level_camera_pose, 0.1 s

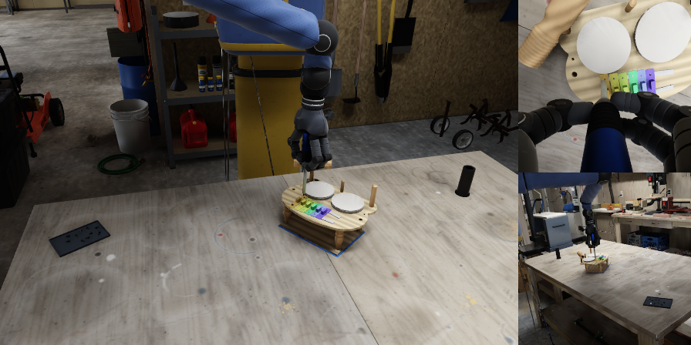R 135 590 1068, -5 100 -5, 54 -1 -84, 13, tips 0 -21 158, 15 15 159, -15 14 159. Base. Camera 793, 0 50 87, 100 0 0
R534647517495600495554499416013t500500500i500500500m500500500 B500500500

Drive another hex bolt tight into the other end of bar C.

R534648517495600495554499416000t500516492i500486492m500487492
